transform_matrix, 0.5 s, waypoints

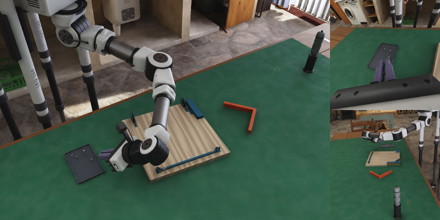R 568 -311 81, -84 -1 -54, 0 100 -2, 6. Base. Camera 1059 -824 896, -34 66 -67, 89 46 0
matrix: -0.537 -0.001 -0.844 0.568 0.017 1.000 -0.012 -0.311 0.843 -0.021 -0.537 0.081; gripper: 0.006
base: 0.000 0.000 0.000

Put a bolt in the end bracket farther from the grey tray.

matrix: -0.878 0.146 -0.456 0.693 0.185 0.982 -0.042 -0.205 0.442 -0.121 -0.889 0.084; gripper: 0.007
